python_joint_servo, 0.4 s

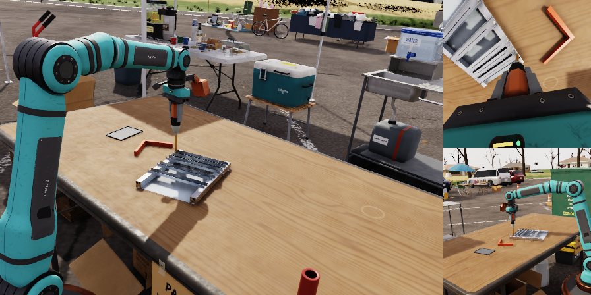R joints -15 9 91 0 79 18, 730 180 183, 1 -1 -100, 4 100 -1, 34. Base. Camera -182 -840 659, 70 59 -40, 67 -74 8
arm.servo_j([-0.263, 0.158, 1.587, 0.003, 1.383, 0.307])
arm.gripper.move(0.034)
base.move(0.000, 0.000, 0.000)

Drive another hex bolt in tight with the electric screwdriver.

arm.servo_j([-0.263, 0.157, 1.565, -0.002, 1.412, 0.308])
arm.gripper.move(0.024)
